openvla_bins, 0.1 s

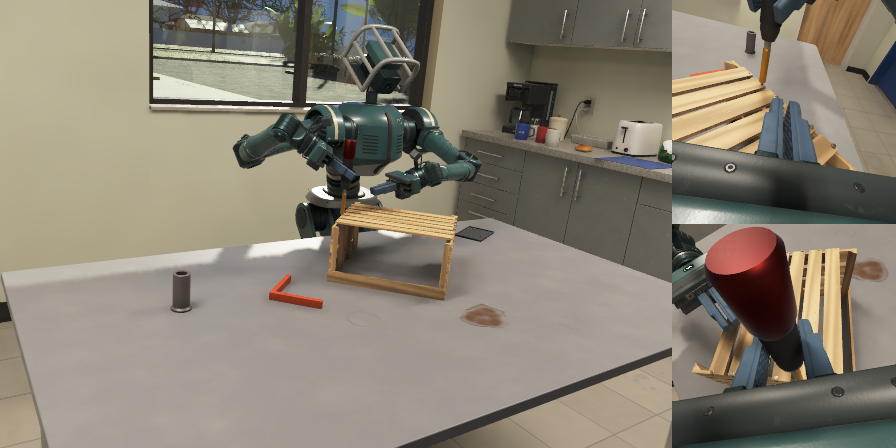R 38 -136 1616, 81 56 17, 2 27 -96, 29. L 114 -96 1723, -85 26 -45, -51 -28 81, 4. Base. Camera 589, 8 -96 -28

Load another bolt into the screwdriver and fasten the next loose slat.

128 128 128 128 128 128 0 128 128 128 128 128 128 17 128 128 128
